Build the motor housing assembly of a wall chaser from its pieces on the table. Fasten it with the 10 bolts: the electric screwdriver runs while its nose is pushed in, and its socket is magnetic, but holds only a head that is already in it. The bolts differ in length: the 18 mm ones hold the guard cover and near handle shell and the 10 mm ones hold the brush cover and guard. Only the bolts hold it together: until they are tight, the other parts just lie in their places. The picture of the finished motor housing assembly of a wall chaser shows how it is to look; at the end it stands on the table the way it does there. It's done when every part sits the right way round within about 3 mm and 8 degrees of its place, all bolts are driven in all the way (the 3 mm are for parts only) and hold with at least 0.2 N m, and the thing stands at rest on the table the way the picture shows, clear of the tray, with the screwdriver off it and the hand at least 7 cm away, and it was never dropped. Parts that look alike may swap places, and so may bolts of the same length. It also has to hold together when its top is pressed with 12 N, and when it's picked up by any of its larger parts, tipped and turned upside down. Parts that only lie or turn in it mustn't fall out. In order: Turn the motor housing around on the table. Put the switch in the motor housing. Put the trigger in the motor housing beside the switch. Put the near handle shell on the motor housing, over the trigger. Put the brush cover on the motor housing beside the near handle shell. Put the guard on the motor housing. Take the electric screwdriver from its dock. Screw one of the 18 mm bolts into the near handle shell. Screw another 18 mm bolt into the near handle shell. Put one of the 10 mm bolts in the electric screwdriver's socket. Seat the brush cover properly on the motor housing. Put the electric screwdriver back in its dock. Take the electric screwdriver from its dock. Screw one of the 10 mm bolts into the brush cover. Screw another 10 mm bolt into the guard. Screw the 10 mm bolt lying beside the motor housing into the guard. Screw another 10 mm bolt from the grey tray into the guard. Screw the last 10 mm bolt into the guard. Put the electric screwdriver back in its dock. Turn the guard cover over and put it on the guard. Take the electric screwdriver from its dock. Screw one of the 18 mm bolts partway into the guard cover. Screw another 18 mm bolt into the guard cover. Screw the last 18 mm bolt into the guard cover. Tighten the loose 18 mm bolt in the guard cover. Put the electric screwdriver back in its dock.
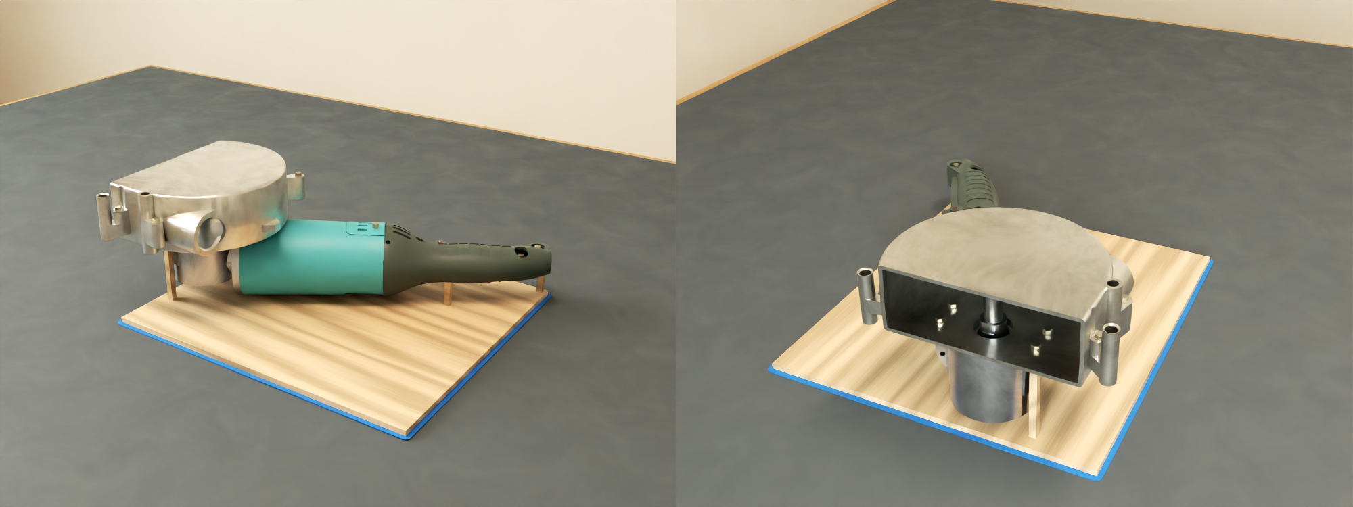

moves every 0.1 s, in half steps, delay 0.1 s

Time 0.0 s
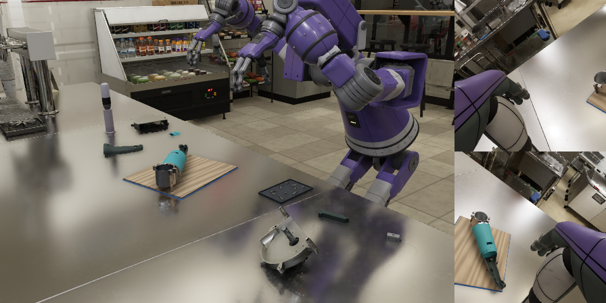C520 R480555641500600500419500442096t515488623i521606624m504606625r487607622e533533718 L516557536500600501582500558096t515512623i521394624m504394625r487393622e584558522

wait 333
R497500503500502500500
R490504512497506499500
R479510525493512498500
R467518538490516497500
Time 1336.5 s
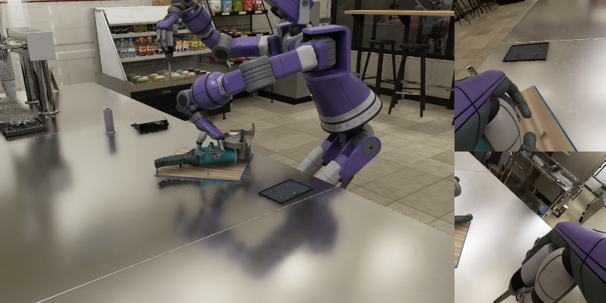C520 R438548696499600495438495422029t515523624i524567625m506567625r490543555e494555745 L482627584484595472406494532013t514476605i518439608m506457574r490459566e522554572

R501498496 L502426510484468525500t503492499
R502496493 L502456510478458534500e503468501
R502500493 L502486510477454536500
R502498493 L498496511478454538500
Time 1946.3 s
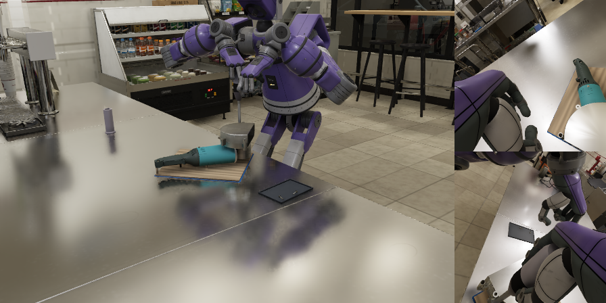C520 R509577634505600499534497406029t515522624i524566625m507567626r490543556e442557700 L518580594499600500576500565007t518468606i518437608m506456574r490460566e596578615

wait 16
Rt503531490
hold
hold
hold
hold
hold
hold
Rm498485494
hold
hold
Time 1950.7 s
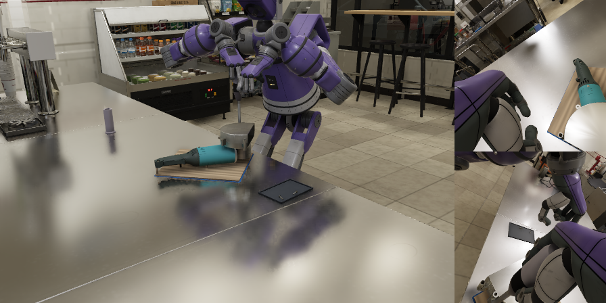C520 R509577634505600499534497406029t515522624i524566625m505566626r490543556e442557700 L518580594499600500576500565007t518468606i518437608m506456574r490460566e596578615

R499498498
hold
Rm499485494
R497498499t503531490
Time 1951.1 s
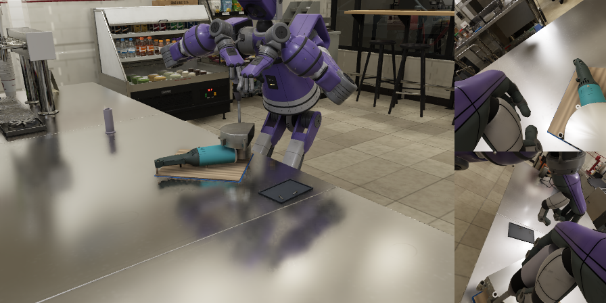C520 R509577633505600499534497406029t514522624i524566625m507567626r490543556e442557700 L518580594499600500576500565007t518468606i518437608m506456574r490460566e596578615

hold
hold
R499498498
hold
hold
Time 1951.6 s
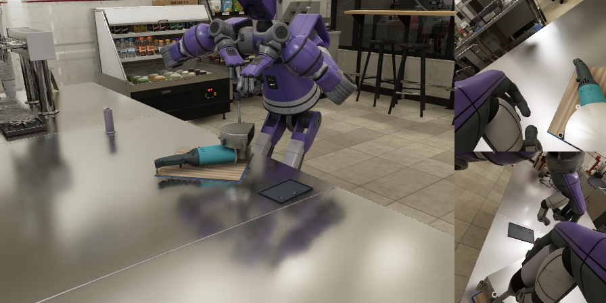C520 R508577633505600499534497406029t515522624i524566625m506567626r490543556e442557700 L518580594499600500576500565007t518468606i518437608m506456574r490460566e596578615

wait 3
R501500502
R501500504
hold
hold
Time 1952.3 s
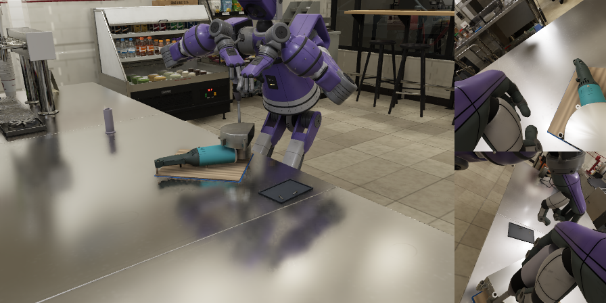C520 R509577633505600499534497406029t515522624i524566625m506567626r490543556e442557700 L518580594499600500576500565007t518468606i518437608m506456574r490460566e596578615

R500498500
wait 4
Re524558485
hold
R500500500
hold
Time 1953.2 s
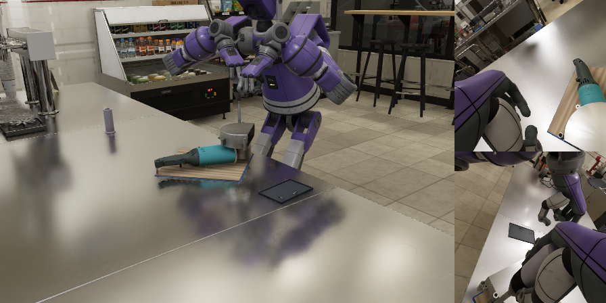C520 R509577633506600499534497406029t515522624i524566625m506567626r490543556e445565698 L518580594499600500576500565007t518468606i518437608m506456574r490460566e596578615

hold
hold
hold
hold
hold
hold
hold
hold
hold
hold
Rt503531490
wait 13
Rt504531490
hold
hold
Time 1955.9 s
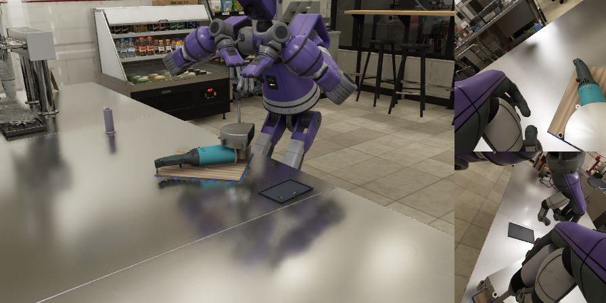C520 R509577633505600499534497406029t515522624i524566625m506567626r490543556e445565698 L518580594499600500576500565007t518468606i518437608m506456574r490460566e596578615

hold
Rt503531490
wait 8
Rt502531490
hold
hold
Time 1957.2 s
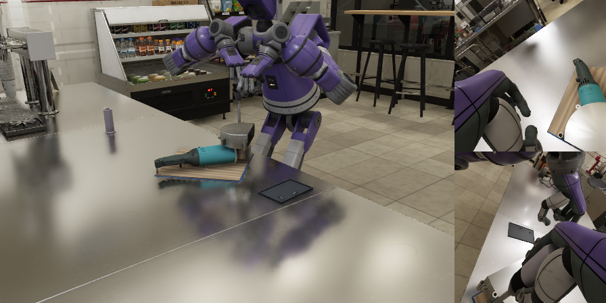C520 R509577633505600499534497406029t515522624i524566625m506567626r490543556e445565698 L518580594499600500576500565007t518468606i518437608m506456574r490460566e596578615

hold
R500498500
R499498498
hold
R499498498
R499498498
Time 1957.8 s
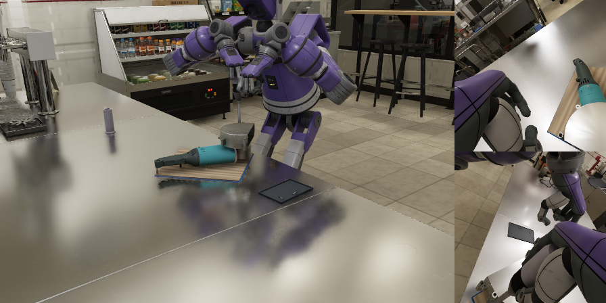C520 R509577633505600499534497406029t515522624i524566625m506567626r490543556e445565698 L518580594499600500576500565007t518468606i518437608m506456574r490460566e596578615

R499498496i497484495
hold
R501498497
R501498497
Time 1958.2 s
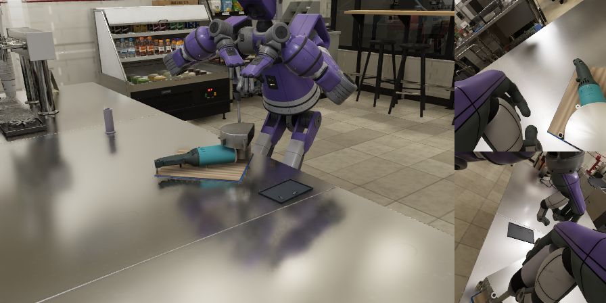C520 R508577632505600499534497406029t515522624i523566625m506567626r490543556e446564697 L518580594499600500576500565007t518468606i518437608m506456574r490460566e596578615

R499498496
hold
hold
R501498502
R501500504
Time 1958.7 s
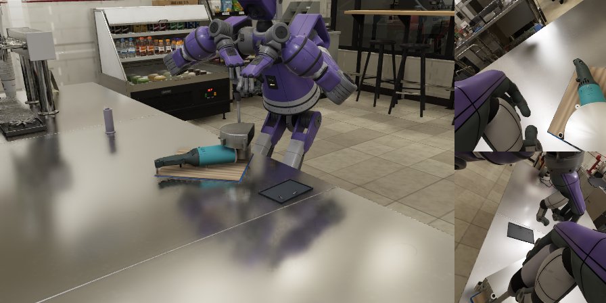C520 R508577632505600499534497406029t515522624i523566625m506567626r490543556e446564697 L518580594499600500576500565007t518468606i518437608m506456574r490460566e596578615

R502500506
R500498506t502530490
R499498504
R501500502
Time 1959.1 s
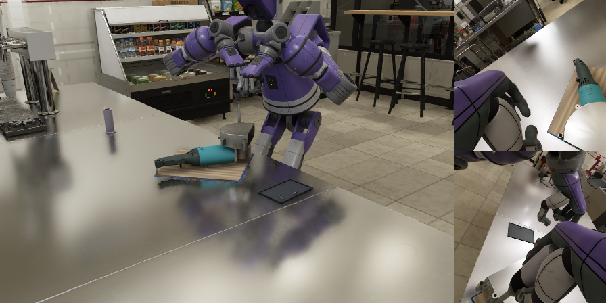C520 R509577633505600499534497406029t515522624i523566625m506567626r490543556e446565698 L518580594499600500576500565007t518468606i518437608m506456574r490460566e596578615

hold
hold
hold
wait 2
Re520536491
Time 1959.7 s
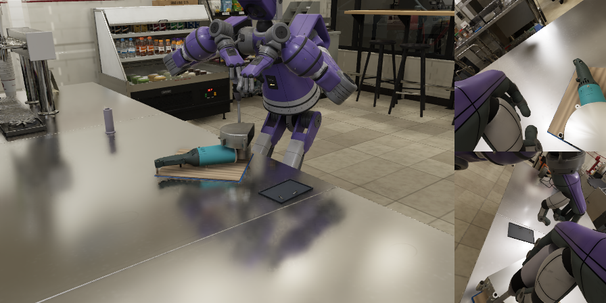C520 R509577633505600499534497406029t515522624i523566625m506567626r490543555e445565698 L518580594499600500576500565007t518468606i518437608m506456574r490460566e596578615

hold
hold
Rt502530490
hold
hold
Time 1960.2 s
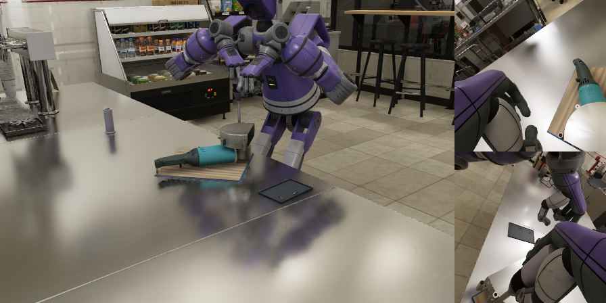C520 R509577633505600499534497406029t515522624i523566625m506567626r490543555e448569697 L518580594499600500576500565007t518468606i518437608m506456574r490460566e596578615

hold
hold
hold
Rt501530490
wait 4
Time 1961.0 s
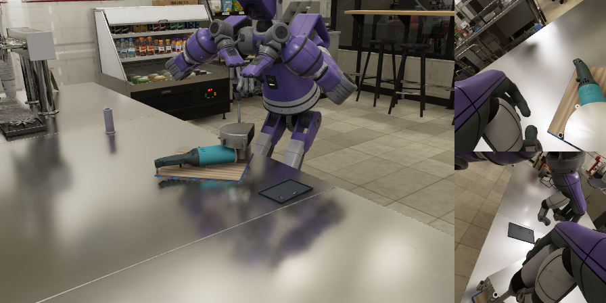C520 R509577633505600499534497406029t514522624i523566625m506567626r490543555e448569697 L518580594499600500576500565007t518468606i518437608m506456574r490460566e596578615

hold
hold
hold
hold
hold
hold
hold
hold
Rt502530490
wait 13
Rm500485493
hold
hold
Rm500485494
hold
hold
hold
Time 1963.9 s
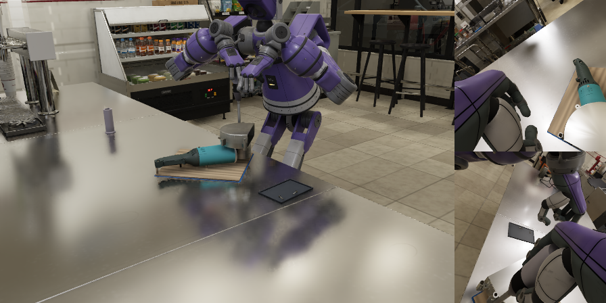C520 R509577633505600499534497406029t514522624i523566625m507567626r490543555e448569697 L518580594499600500576500565007t518468606i518437608m506456574r490460566e596578615

R500502500
R500506500
R500508500t503530491
hold
R500508500
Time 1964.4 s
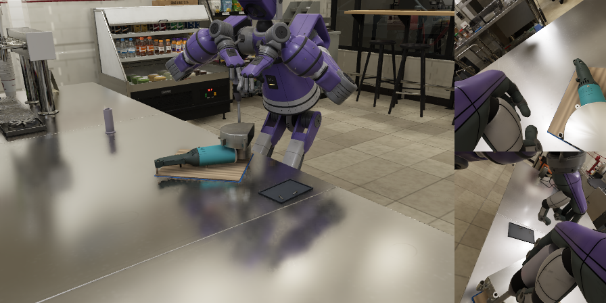C520 R509578633505600499534497406029t514522624i523566625m507567626r490543555e448570697 L518580594499600500576500565007t518468606i518437608m506456574r490460566e596578615

Rt503530490
R498508501
R498508501
R500510500
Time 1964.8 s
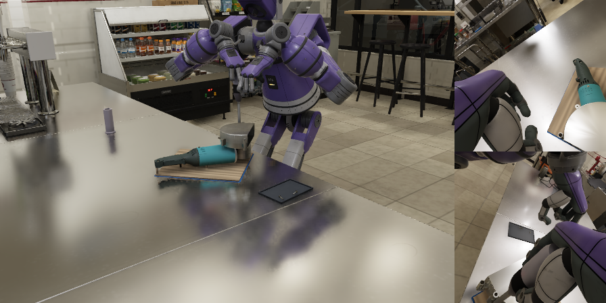C520 R509578633505600499534497406029t515522624i523566625m507567626r490543555e448570697 L518580594499600500576500565007t518468606i518437608m506456574r490460566e596578615

hold
hold
hold
R498510501
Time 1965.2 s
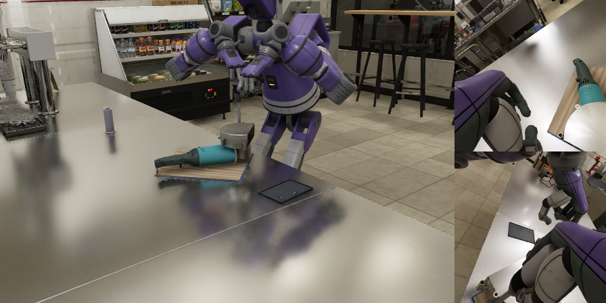C520 R509578633505600498534497406029t515522624i523566625m507567626r490543555e448570697 L518580594499600500576500565007t518468606i518437608m506456574r490460566e596578615

hold
hold
hold
R500510500
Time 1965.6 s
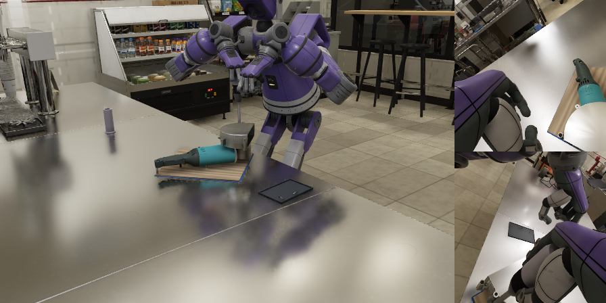C520 R509578633505600498534497406029t515522624i523566625m507567626r490543555e448570697 L518580594499600500576500565007t518468606i518437608m506456574r490460566e596578615

hold
hold
hold
R500510500
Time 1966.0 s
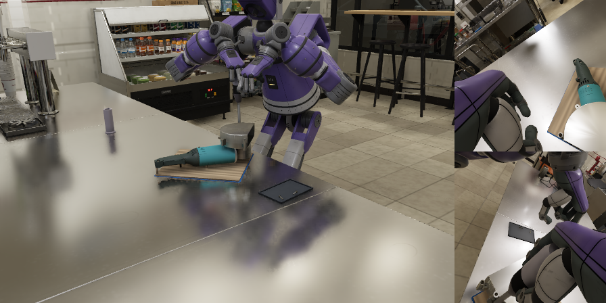C520 R509579633505600498534497406029t515522624i523566625m507567626r490543555e448570697 L518580594499600500576500565007t518468606i518437608m506456574r490460566e596578615

hold
hold
hold
hold
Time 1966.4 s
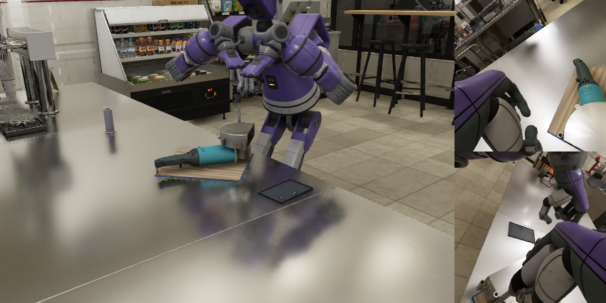C520 R509579633505600498534497406029t515522624i523566625m507567626r490543555e448570697 L518580594499600500576500565007t518468606i518437608m506456574r490460566e596578615

hold
hold
hold
Re518536498
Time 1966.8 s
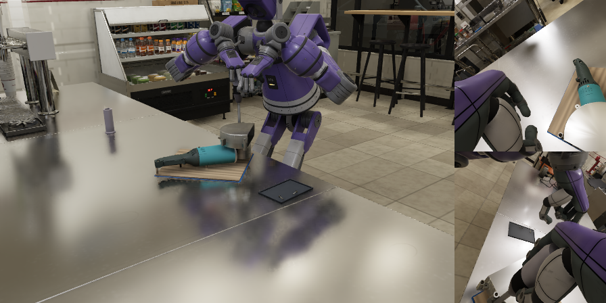C520 R509579633505600498534497406029t515522624i523566625m507567626r490543555e448570697 L518580594499600500576500565007t518468606i518437608m506456574r490460566e596578615

Re518536498
hold
R498506501
R498500501
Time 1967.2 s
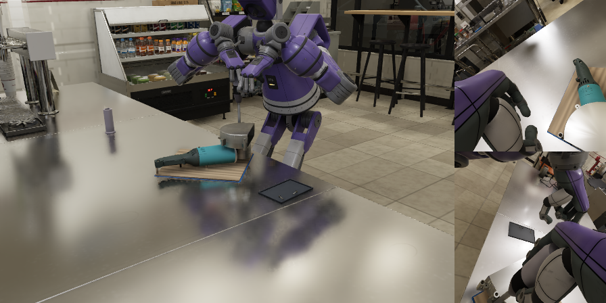C520 R509579633505600498534497406029t515522624i523566625m507567626r490543555e450573696 L518580594499600500576500565007t518468606i518437608m506456574r490460566e596578615

R498494501
R500490500
R500488500
R500484500
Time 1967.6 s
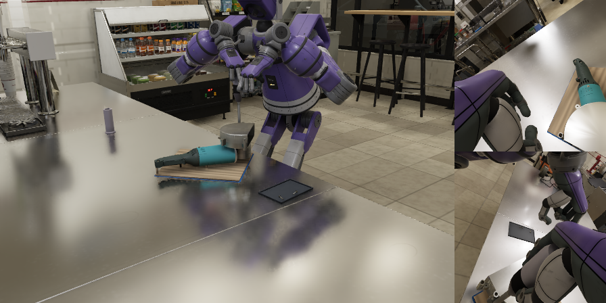C520 R509577633505600499534497406029t515522624i523566625m507567626r490543556e450572696 L518580594499600500576500565007t518468606i518437608m506456574r490460566e596578615

R500482500e495482498
R500482500e491474499
R500480500
R500480500
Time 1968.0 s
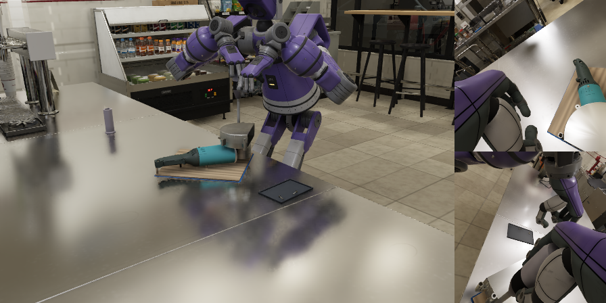C520 R509574633505600499534497406029t515522624i523566625m507567626r490543555e449568695 L518580594499600500576500565007t518468606i518437608m506456574r490460566e596577615

R500482500
R500488500t504530491
hold
hold
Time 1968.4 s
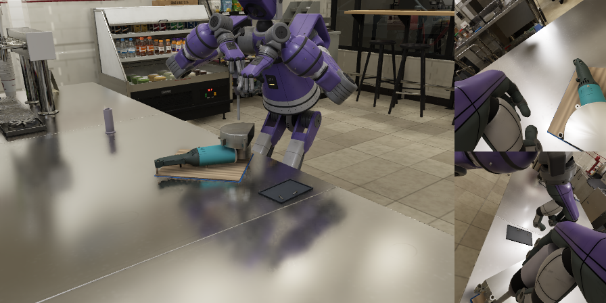C520 R509572633505600499534497406029t515522624i523566625m507567626r490543556e449567695 L518580594499600500576500565007t518468606i518437608m506456574r490460566e596578615

hold
Rt502531490
hold
hold
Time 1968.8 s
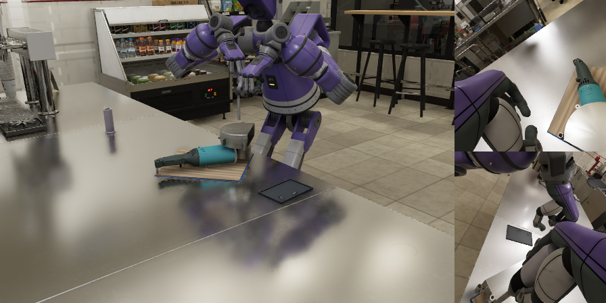C520 R509572633505600499534497406029t515522624i523566625m507566626r490543555e449567694 L518580594499600500576500565007t518468606i518437608m506456574r490460566e596577615

hold
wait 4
Ri499484494
hold
hold
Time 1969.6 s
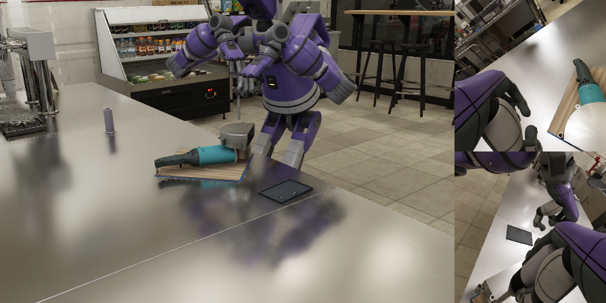C520 R509572633505600499534497406029t515522624i524565625m507566626r490543555e449567694 L518580594499600500576500565007t518468606i518437608m506456574r490460566e596578615

Ri497485495
hold
hold
hold
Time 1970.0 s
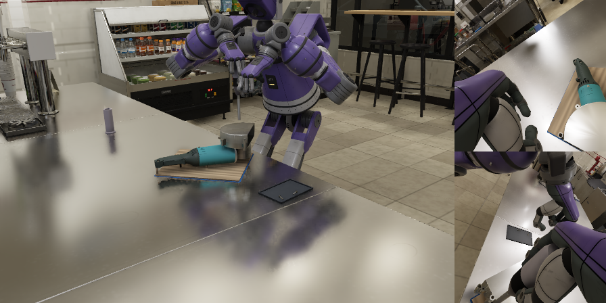C520 R509572633505600499534497406029t515522624i524565625m507567626r490543555e449567694 L518580594499600500576500565007t518468606i518437608m506456574r490460566e596578615

hold
Rt504531490
hold
hold
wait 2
